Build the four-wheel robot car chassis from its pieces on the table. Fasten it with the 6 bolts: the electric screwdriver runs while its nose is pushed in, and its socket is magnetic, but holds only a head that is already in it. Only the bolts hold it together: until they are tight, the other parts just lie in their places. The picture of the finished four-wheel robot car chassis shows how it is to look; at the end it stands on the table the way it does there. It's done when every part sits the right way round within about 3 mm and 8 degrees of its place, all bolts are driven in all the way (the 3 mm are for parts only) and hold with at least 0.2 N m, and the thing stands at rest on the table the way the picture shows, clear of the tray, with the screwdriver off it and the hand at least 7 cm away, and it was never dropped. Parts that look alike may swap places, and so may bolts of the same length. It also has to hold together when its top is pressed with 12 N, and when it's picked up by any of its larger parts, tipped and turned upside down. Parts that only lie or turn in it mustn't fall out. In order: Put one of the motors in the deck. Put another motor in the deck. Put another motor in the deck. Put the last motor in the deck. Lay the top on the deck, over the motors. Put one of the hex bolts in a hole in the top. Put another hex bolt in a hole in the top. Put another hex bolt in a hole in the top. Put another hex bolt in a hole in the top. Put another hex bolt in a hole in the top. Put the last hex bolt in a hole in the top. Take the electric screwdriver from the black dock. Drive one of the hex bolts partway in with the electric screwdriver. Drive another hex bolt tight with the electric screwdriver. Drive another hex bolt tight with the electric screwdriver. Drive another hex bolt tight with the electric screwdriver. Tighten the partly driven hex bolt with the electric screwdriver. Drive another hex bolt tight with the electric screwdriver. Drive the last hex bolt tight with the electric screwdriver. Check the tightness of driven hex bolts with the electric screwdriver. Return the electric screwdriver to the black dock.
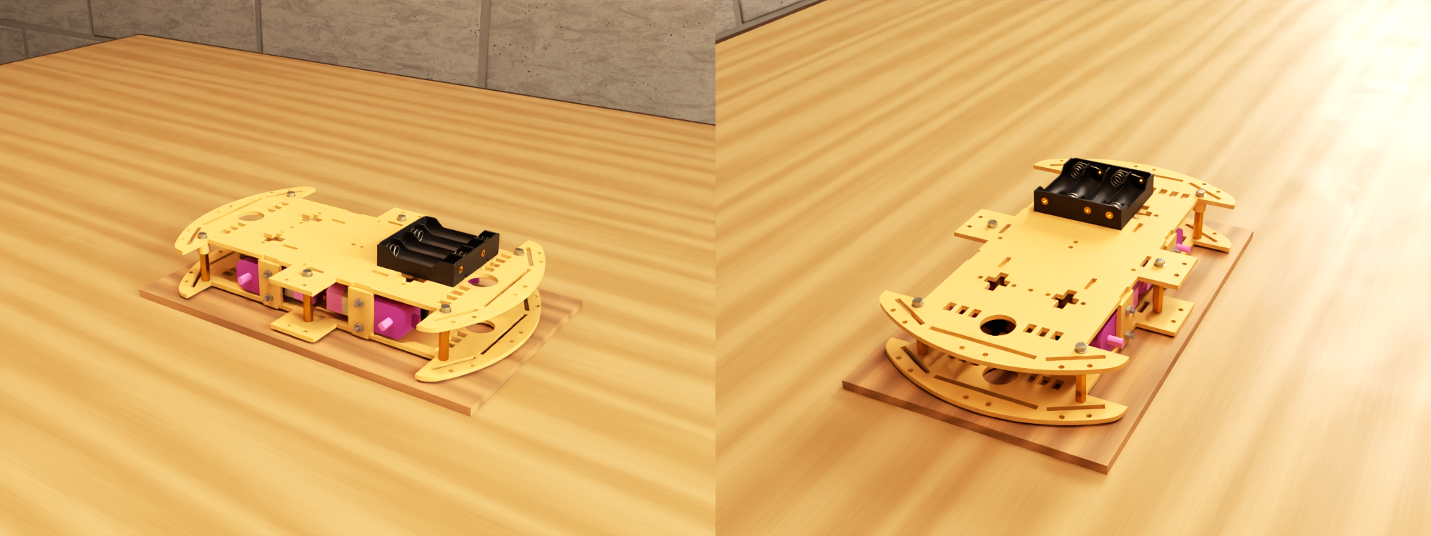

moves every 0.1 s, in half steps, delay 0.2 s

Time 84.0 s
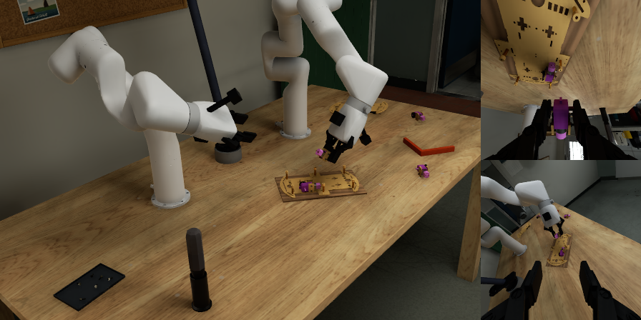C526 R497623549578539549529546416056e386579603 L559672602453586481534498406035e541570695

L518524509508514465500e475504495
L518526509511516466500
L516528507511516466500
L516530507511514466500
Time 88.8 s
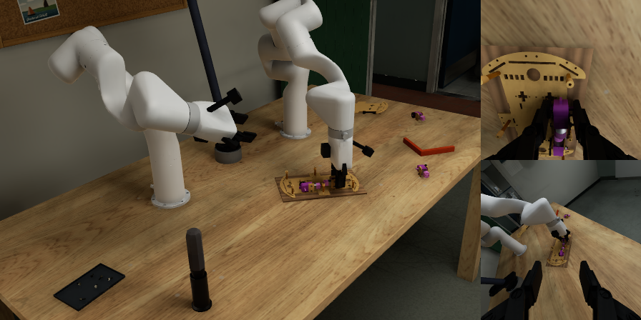C526 R497623549578539549529546416056e386579603 L567696605498600504514504401035e529579684

L500502500507494505500
L502504499505494503500e497510487
L500504500504494505500
hold
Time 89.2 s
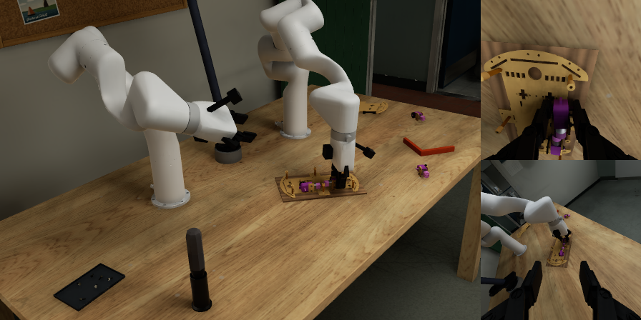C526 R497623549578539549529546416056e386579603 L566696605494600508518509402035e529580681

L501502502501498502500
L499504498
hold
L501502502
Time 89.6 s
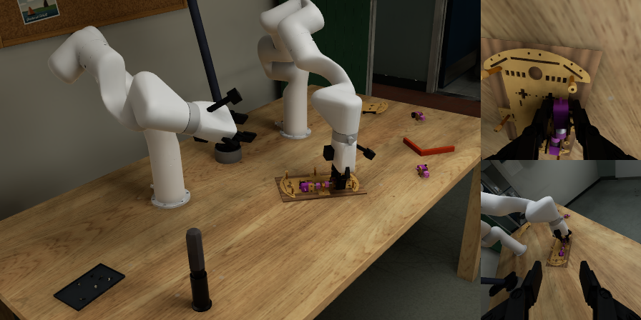C526 R497623549578539549529546416056e386579603 L566697605493599509520510402035e529581680

hold
hold
L501500502
hold
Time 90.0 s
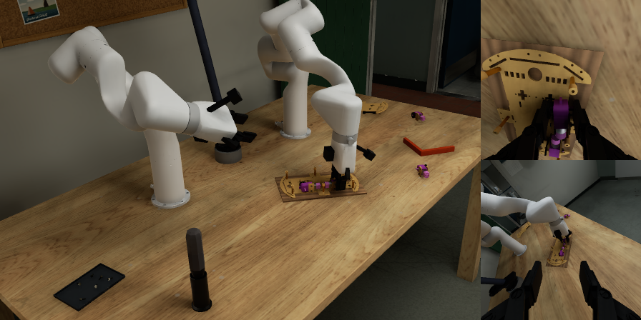C526 R497623549578539549529546416056e386579603 L566697605493599509520510402035e529581680

L504500502499502498500
L504500502
L503500503496506495500
L500500503493508495500
L500500503492508494500
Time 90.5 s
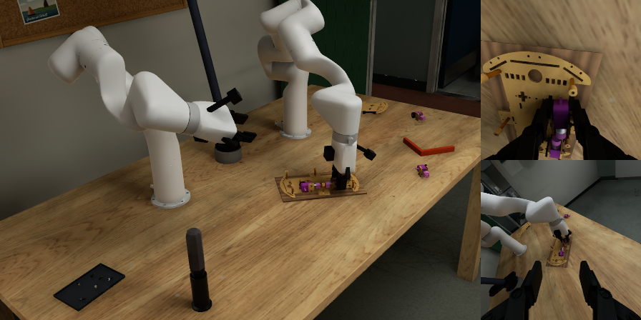C526 R497623549578539549529546416056e386579603 L567697606493599508519509402035e529581680

L500500503492508494500
L498500501493508495500
L498502501495506497500
L497502500497504497500
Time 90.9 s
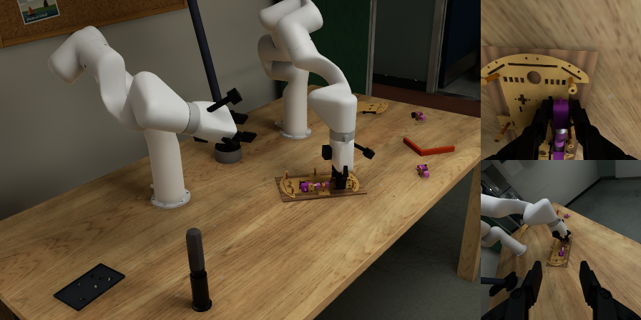C526 R497623549578539549529546416056e386579603 L567697606498600503513504401035e528579683

hold
L497500500499502498500
hold
hold
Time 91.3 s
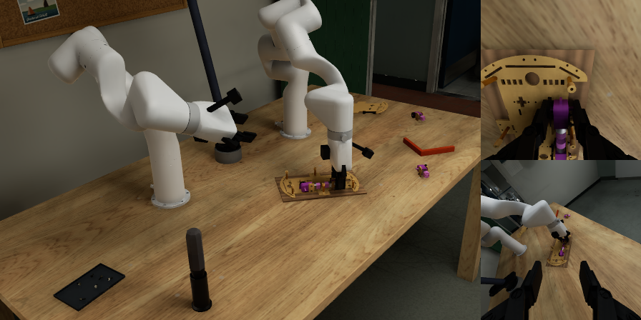C526 R497623549578539549529546416056e386579603 L567698606500600501510501401035e528578684

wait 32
L500500500
hold
L500500500501500502514
hold
hold
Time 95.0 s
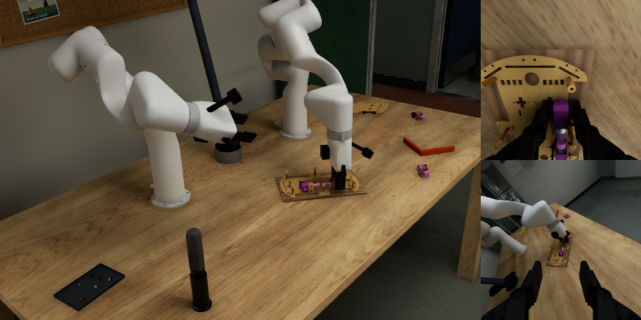C526 R497623549578539549529546416056e386579603 L566698606500600500510500400037e528578684

hold
hold
hold
hold
hold
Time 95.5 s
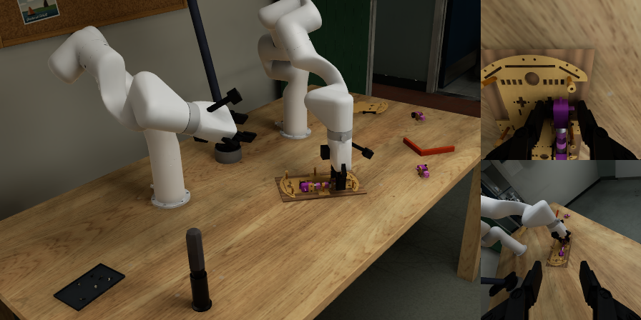C526 R497623549578539549529546416056e386579603 L567698606500600501510501400050e528578684

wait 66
L500484500
L500466500500500500486e498488520
L500444497
L503436500
L527430498502490499500
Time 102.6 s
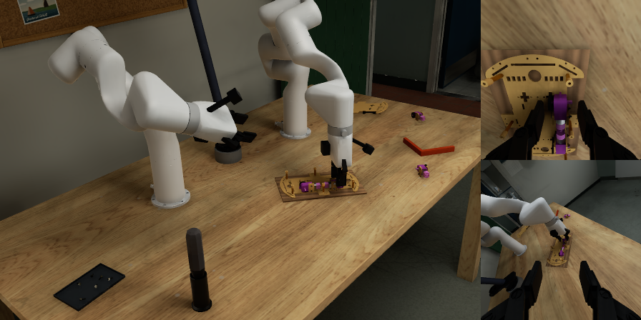C526 R497623549578539549529546416056e386579603 L566691606500600501510501400049e528576688

L551440502506478501500
L559458503508470501500
L561474502510466500500e501514476
L558488504509464498500
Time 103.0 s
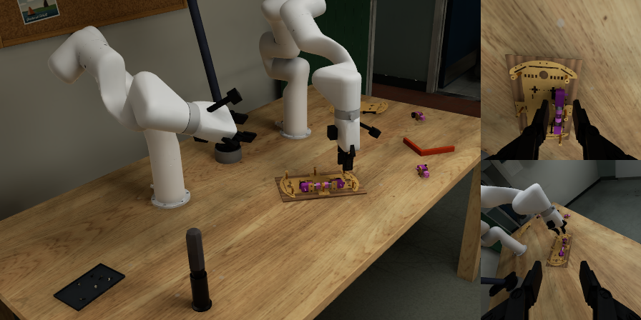C526 R497623549578539549529546416056e386579603 L575679606500600503523503403036e532573691

L558494504509464498500
L561496502509462498500
L557500500509464498500
L558502499507464496500e506532457
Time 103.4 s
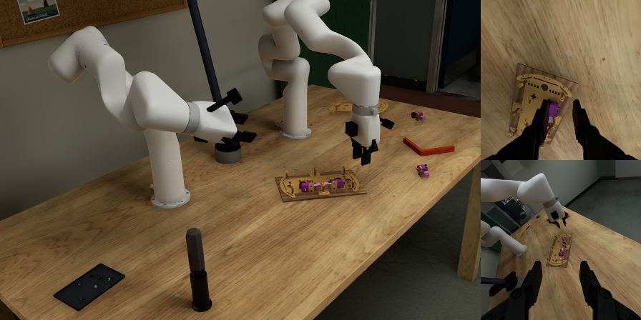C526 R497623549578539549529546416056e386579603 L587677607500600509547508412036e532577684

L557502500509464495500
L554500500509464495500
L558498501509464495500
L558498501508464494500
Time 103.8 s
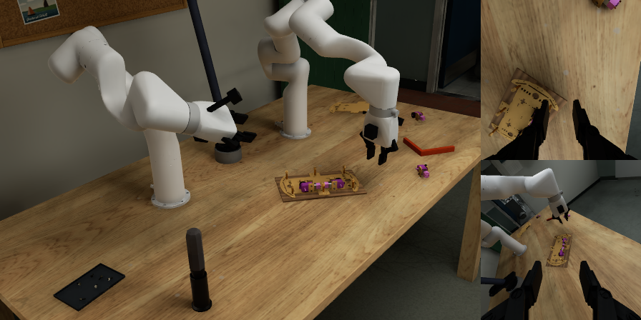C526 R497623549578539549529546416056e386579603 L599677607499599515569512429036e534584676

L557500500508464494500
L557498500508466494500
L557500503508466494500
L556500498509466492500
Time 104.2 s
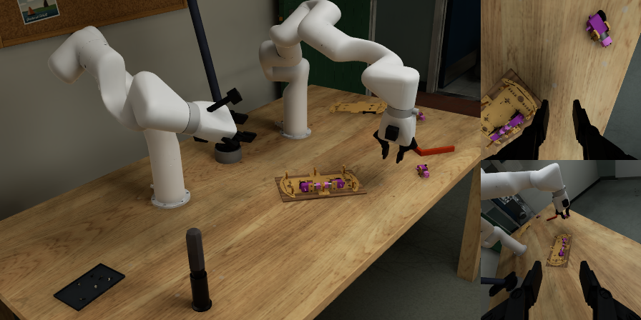C526 R497623549578539549529546416056e386579603 L610677607499598520584512447036e539589670

L558502499509464492500e537544470
L558504501508464491500
L559502503508464491500
L558502501510464490500
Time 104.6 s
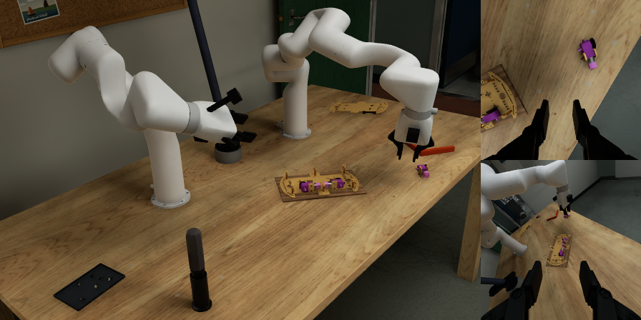C526 R497623549578539549529546416056e386579603 L623677607498596527596509474036e548599663

L557506503508466491500
L558514504508470491500
L560522510506476492500
L539532510503484495500
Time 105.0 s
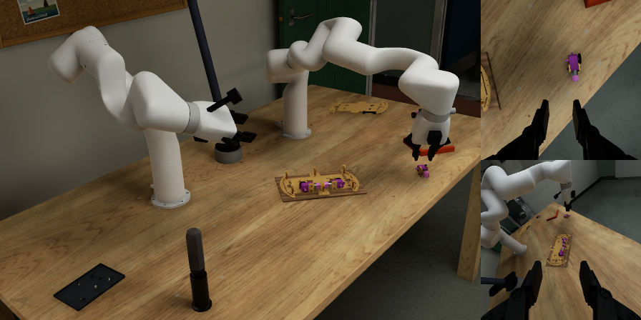C526 R497623549578539549529546416056e386579603 L635678608498595532600502499036e560608660

L523534512
L508528509
L500526510500500500500
L497520505
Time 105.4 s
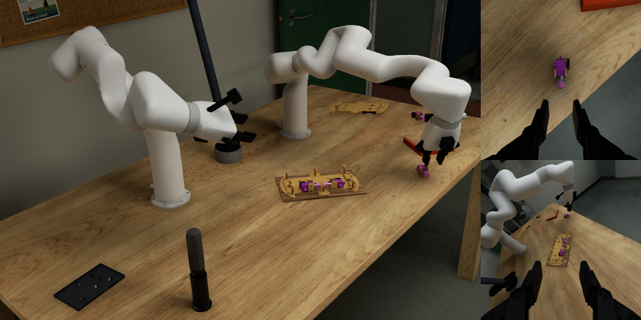C526 R497623549578539549529546416056e386579603 L641684610498594534600500506036e565612660

L500514503
L501508504
hold
hold
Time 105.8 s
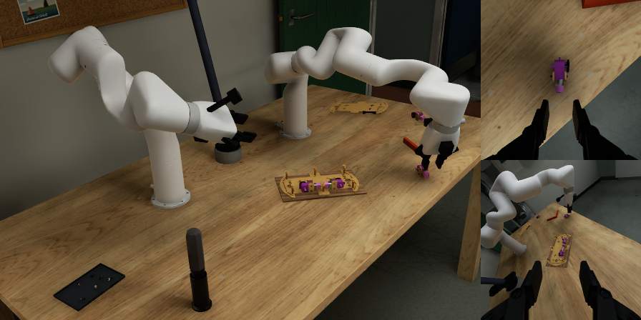C526 R497623549578539549529546416056e386579603 L641688611497594534600500507036e564613659

hold
L500500500
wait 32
L500504503
L499518508e488506495
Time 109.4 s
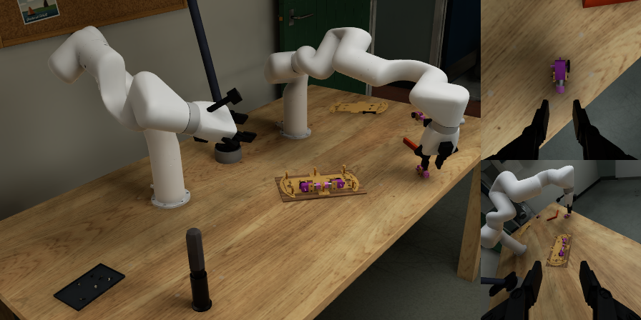C526 R497623549578539549529546416056e386579603 L641688611498594534600500507036e564612659

L497532515
L496538517
L499532514
L498526510
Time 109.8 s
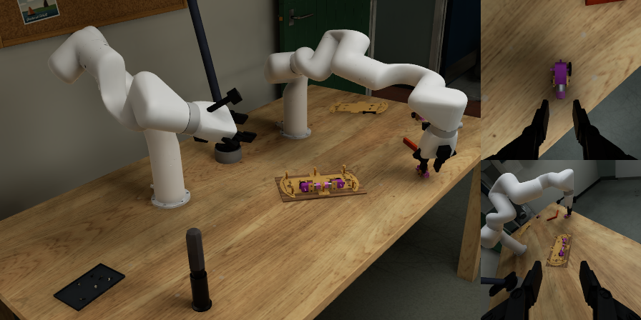C526 R497623549578539549529546416056e386579603 L640693613497594534600500507036e562613658

L498522510502502499500
L499514506
L500512503
L501510504
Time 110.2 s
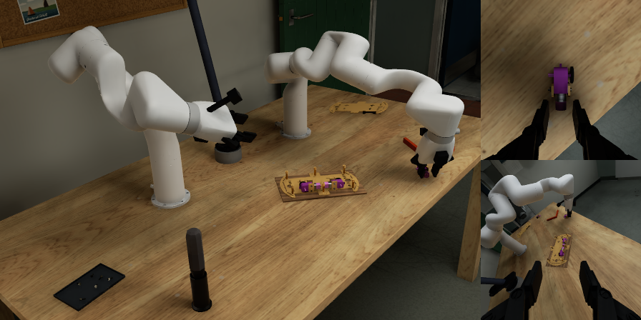C526 R497623549578539549529546416056e386579603 L640698615498594534600500506036e560614658

L501508502
hold
hold
L500500500500500500464
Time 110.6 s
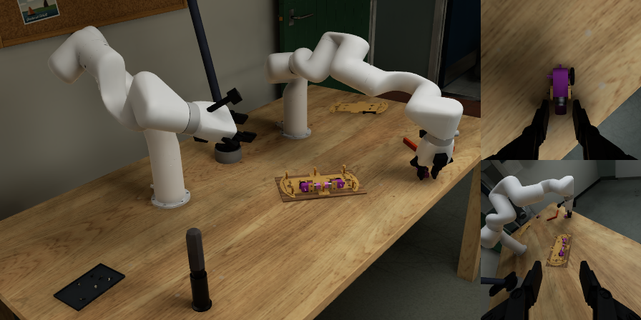C526 R497623549578539549529546416056e386579603 L640700616498594535600500506036e560615657

hold
hold
hold
hold
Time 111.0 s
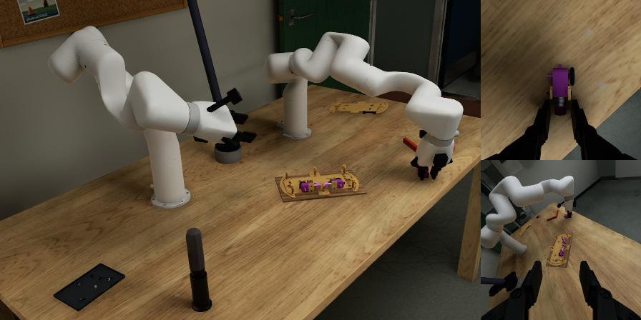C526 R497623549578539549529546416056e386579603 L640700616498594535600500506022e560615657

hold
hold
hold
hold
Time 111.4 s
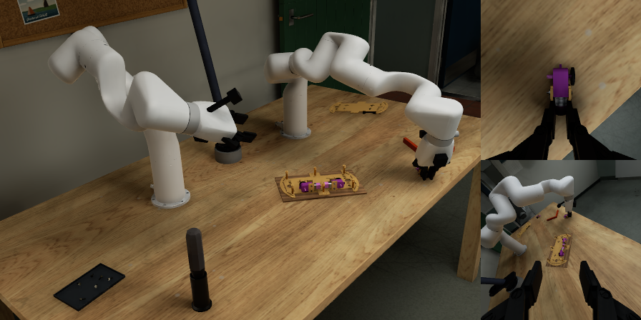C526 R497623549578539549529546416056e386579603 L640700616498594535600500506015e560615657

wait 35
L500498500
R505502506 L500482500
R510504512 L498462501
R514506517503498500500 L497438500
R515506519 L493428501498500501500e492470509
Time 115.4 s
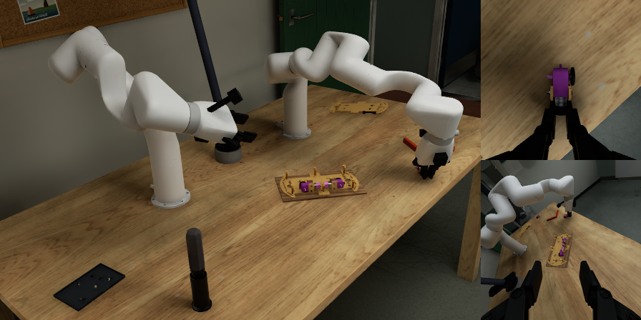C526 R498624550578539549529546416056e386579603 L640696616498594534600500506014e559613658

R519508523504500502500 L476422499495498512500
R523508525506500501500 L455426496489498524500
R526508528507500502500 L450436492484498531500
R528512534511498504500 L448454491484498534500
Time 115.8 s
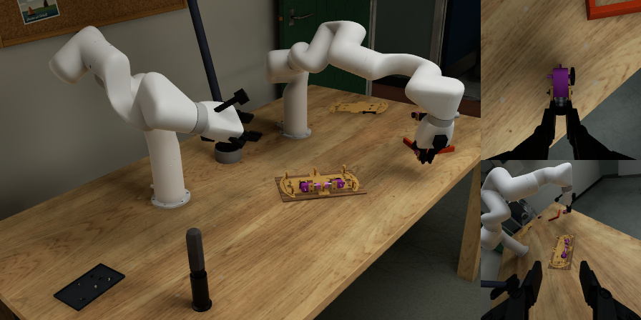C526 R502625554578538551530549418056e386579602 L635680615491595530600508506014e558604661

R532512536512498505500 L448464493482496535500
R533516540514498504500e506496482 L447468492479498535500
R536514540514498504500 L447470495478498536500
R536516540515498506500 L445472493478496536500e511478520
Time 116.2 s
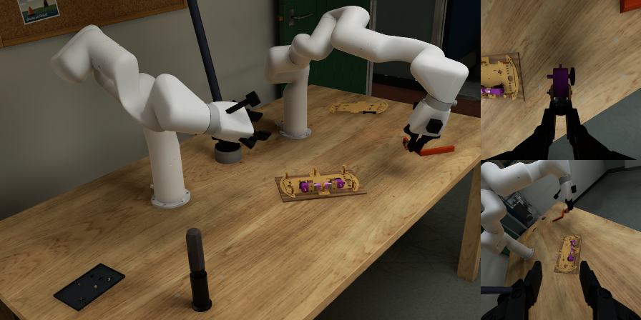C526 R508628562575536555529556423056e388578600 L625672614469593517595531505014e562597666

R537516542514498507500 L448472493477496535500
R536516540514498507500 L446474490477498535500
R536512540514498507500 L448474493478496533500
R537512542515498506500 L447472492478496533500
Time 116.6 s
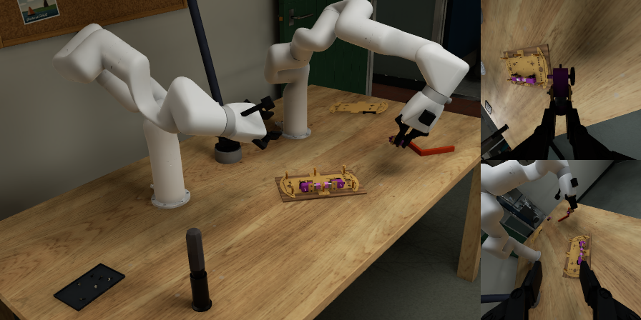C526 R516631570573533560528566430056e392576596 L613666612446584502584554499014e563592671

R537512542514498504500 L447472492475496533500
R537514542512498505500 L447472492474496532500
R539514541514498507500 L450472492476494530500
R538516544514498507500 L448472491476494530500
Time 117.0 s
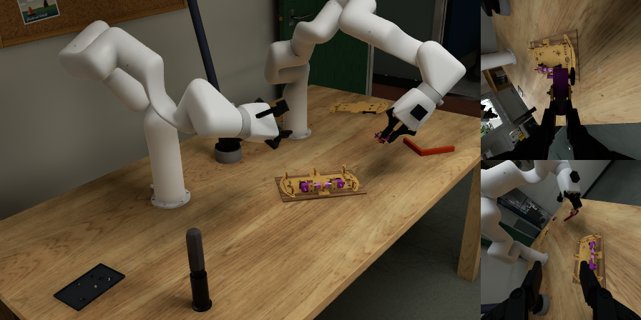C526 R524634579570530564526573437056e398573591 L602660611429569487570571491014e564587676

R536514540512498505500 L449472495476494530500e496484517
R532514536512498505500 L448470496474494532500
R526510528509498505500 L447468495474492532500
R524510529507498505500e528492490 L449468495476492530500
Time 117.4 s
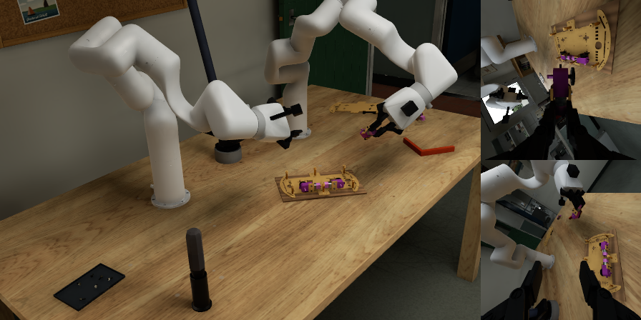C526 R531637587567527569523580445056e407570588 L591654609417548473554581479014e564583680

R522508523505498503500 L448468493474492529500
R518508519504500502500 L448472493473492527500
R515506516 L451474497473490527500
R514506517501500502500 L449470495474490529500
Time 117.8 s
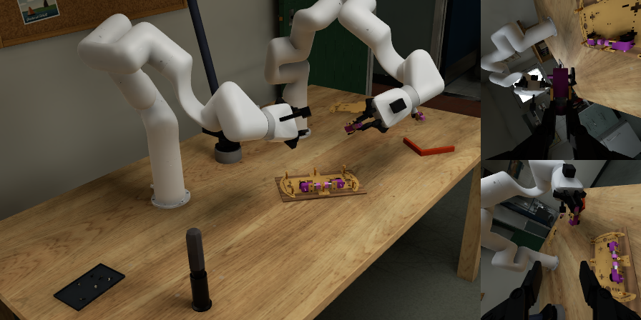C526 R536638593566526571522583449056e413568587 L580648608411524461538586466014e563579684

R513504513 L445470493476488527500
R512504511 L442468493476488525500
R510502510 L446472490483492517500
R509502511 L453480490489496512500
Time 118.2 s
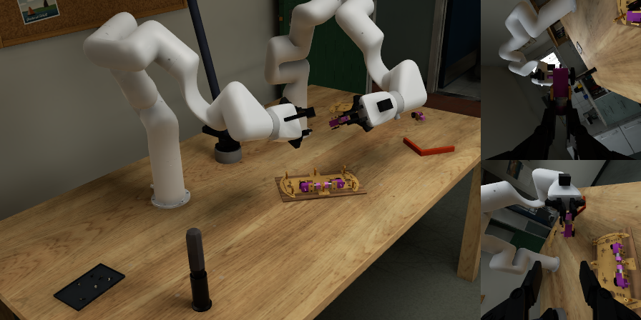C526 R539639595565526571521584450056e416567587 L569641606412499452525585453014e561576688

R506502508 L464488488
R505504509 L471496490
R505504506 L481498490
R505502506 L488500492
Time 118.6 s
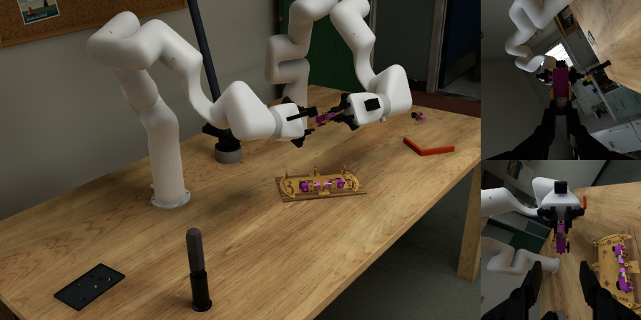C526 R540640597565526571521584449056e417567587 L561639604413492450522583449014e559574690

hold
L497500500
L500500500
hold
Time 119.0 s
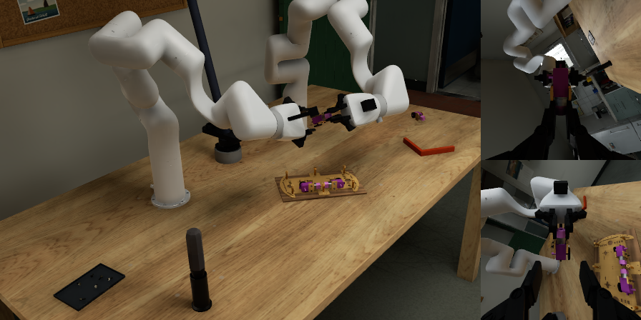C526 R541640598565526571521584449056e418567587 L559638603413493450522583449014e558574690

hold
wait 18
R506502508
R518506519
R527510527498498501500
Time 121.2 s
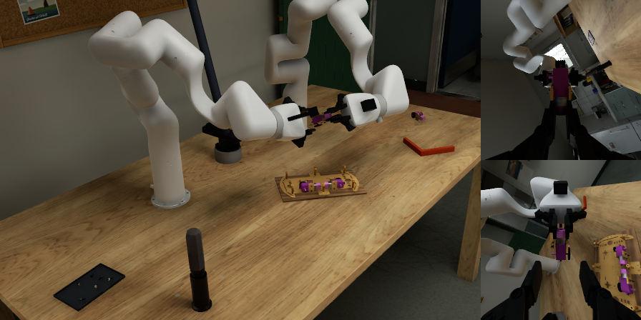C526 R541640599566526571521584450056e419567587 L559639603414493450522584450014e558574690

R529512526
R523508522
R518508522
R515504516500500500500
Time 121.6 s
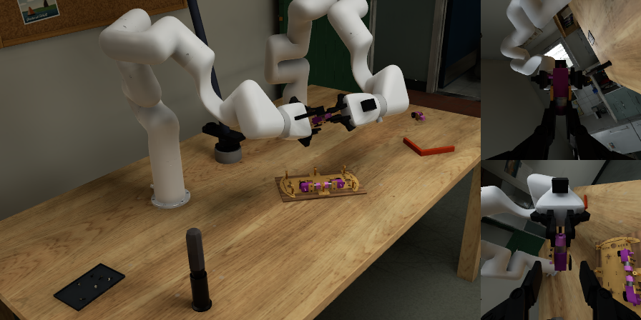C526 R547643604565527571521584449056e426565590 L559639603413493450522584450014e558574690

R510504512
R506502508
R505504506
R504502507
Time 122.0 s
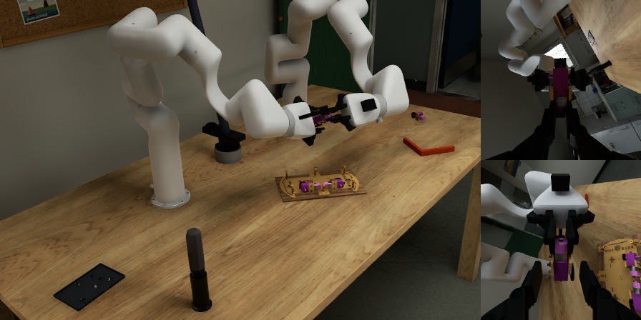C526 R549643606565527571521584449056e429565591 L559639603414493450522584450014e558574690

hold
hold
hold
R500500500500500500460
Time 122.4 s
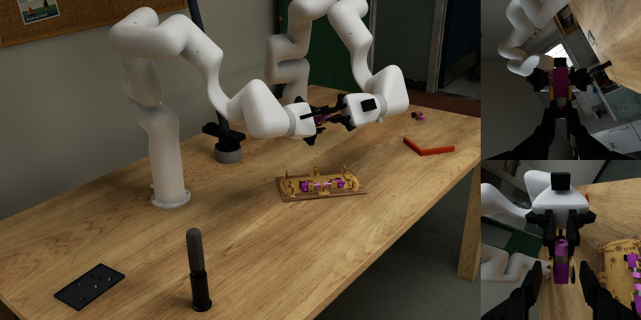C526 R549644607565527571521584449056e430564592 L559639603414493450522584450014e558574690

R500500500500500500460
R502500499500500500460
hold
R500500500500500500460
R498500501500500500460
hold
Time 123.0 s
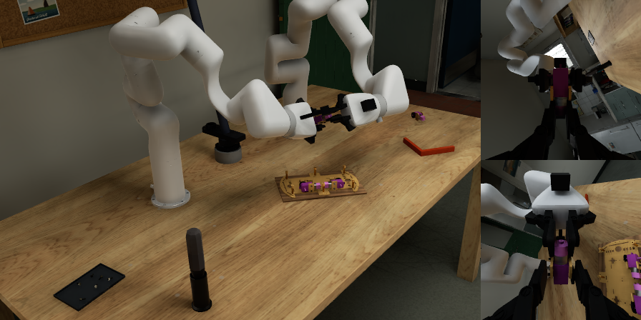C526 R550644607565527571521583449036e430564592 L559639603413493450522584450014e558574690

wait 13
R500500500
hold
hold
hold
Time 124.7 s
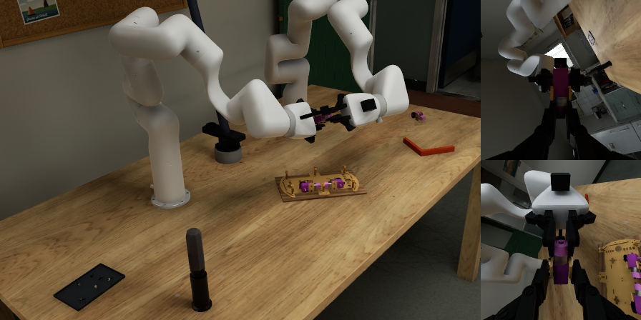C526 R550644607565527571521584449036e430564592 L559639603413493450522584450014e558574690

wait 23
L500500500500500500519
hold
hold
hold
hold
hold
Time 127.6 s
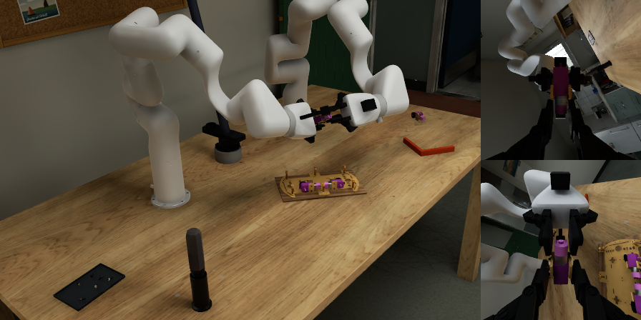C526 R549644607564527571521584449036e430564592 L559638603413493450522584450027e558574690

L503500503e495502494
L516500510
L532502520
L551504531
